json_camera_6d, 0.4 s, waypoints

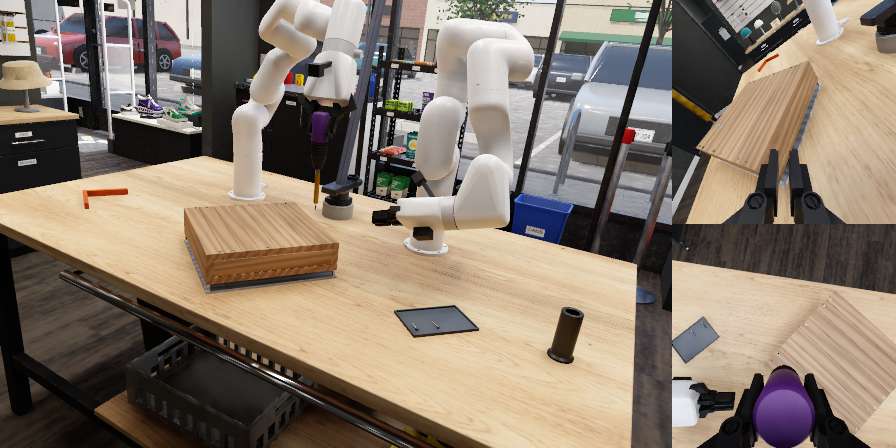R -31 -216 1064, -23 97 -7, -93 -20 32, 36. L 113 -14 1160, -87 6 49, 48 32 82, 9. Camera 522, 9 -94 -34
{"right": {"position": [-0.031, -0.216, 1.064], "rotation": [-0.299, -0.137, -0.944, -0.926, -0.196, 0.322], "gripper": 0.036}, "left": {"position": [0.113, -0.014, 1.160], "rotation": [0.109, -0.944, 0.311, 0.478, 0.324, 0.817], "gripper": 0.009}}

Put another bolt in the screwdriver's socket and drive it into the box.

{"right": {"position": [-0.079, -0.178, 1.028], "rotation": [-0.379, -0.171, -0.910, -0.886, -0.217, 0.410], "gripper": 0.001}, "left": {"position": [0.130, 0.005, 1.135], "rotation": [0.258, -0.681, 0.685, 0.508, 0.699, 0.504], "gripper": 0.010}}
